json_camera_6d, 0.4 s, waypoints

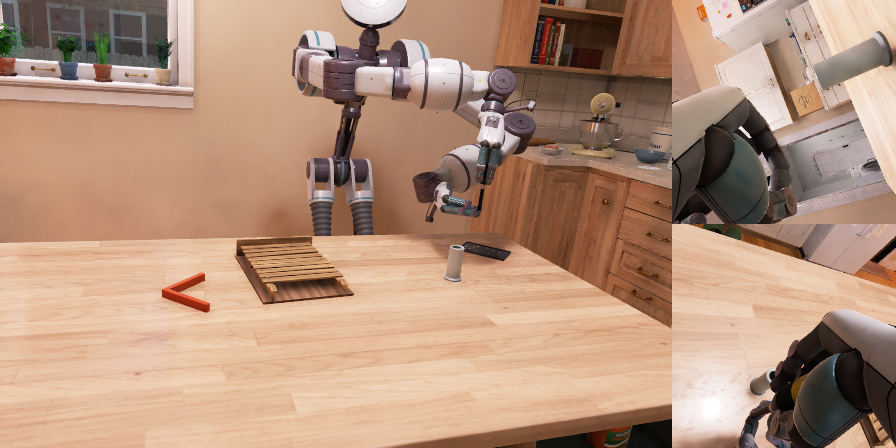R 419 -138 1479, -8 91 42, -37 36 -85, 20, tips 22 39 153, 34 78 155, 9 80 154. L 410 -31 1507, 82 29 -49, 52 -3 85, 0, tips 25 -50 133, 28 -65 136, 9 -56 79. Base. Camera 539, 8 -95 -29
{"right": {"position": [0.419, -0.138, 1.479], "rotation": [0.924, 0.221, -0.312, -0.374, 0.360, -0.854], "gripper": 0.020, "thumb": [0.022, 0.039, 0.153], "index": [0.034, 0.078, 0.155], "middle": [0.009, 0.080, 0.154]}, "left": {"position": [0.410, -0.031, 1.507], "rotation": [-0.233, 0.957, 0.172, 0.522, -0.026, 0.852], "gripper": 0.000, "thumb": [0.025, -0.050, 0.133], "index": [0.028, -0.065, 0.136], "middle": [0.009, -0.056, 0.079]}, "base": [0.000, 0.000, 0.000]}

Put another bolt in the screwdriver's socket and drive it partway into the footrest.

{"right": {"position": [0.418, -0.133, 1.480], "rotation": [0.921, 0.223, -0.319, -0.382, 0.358, -0.852], "gripper": 0.005, "thumb": [0.021, 0.062, 0.145], "index": [0.032, 0.070, 0.152], "middle": [0.008, 0.066, 0.148]}, "left": {"position": [0.410, -0.032, 1.507], "rotation": [-0.233, 0.957, 0.172, 0.522, -0.026, 0.852], "gripper": 0.000, "thumb": [0.026, -0.055, 0.130], "index": [0.029, -0.062, 0.134], "middle": [0.009, -0.056, 0.079]}, "base": [0.000, 0.000, 0.000]}
